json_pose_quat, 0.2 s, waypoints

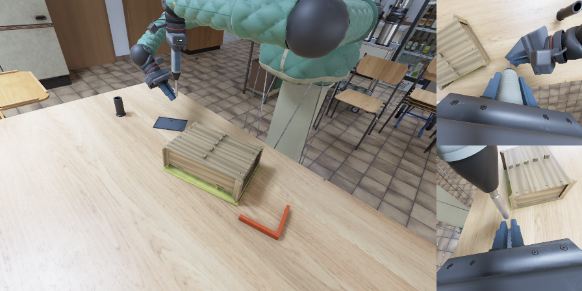R 677 -85 171, -35 65 -67, 88 47 0, 9. L 666 -68 310, 1 -1 -100, -20 -98 1, 37. Base. Camera 1028 725 621, -48 -61 -63, -83 55 9
{"right": {"position": [0.677, -0.085, 0.171], "rotation": [0.350, -0.469, -0.784, -0.208], "gripper": 0.009}, "left": {"position": [0.666, -0.068, 0.310], "rotation": [0.005, 0.995, -0.100, 0.007], "gripper": 0.037}, "base": [0.000, 0.000, 0.000]}

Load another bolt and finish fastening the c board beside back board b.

{"right": {"position": [0.684, -0.103, 0.169], "rotation": [0.347, -0.472, -0.784, -0.207], "gripper": 0.010}, "left": {"position": [0.660, -0.051, 0.318], "rotation": [0.005, 0.995, -0.097, 0.007], "gripper": 0.027}}
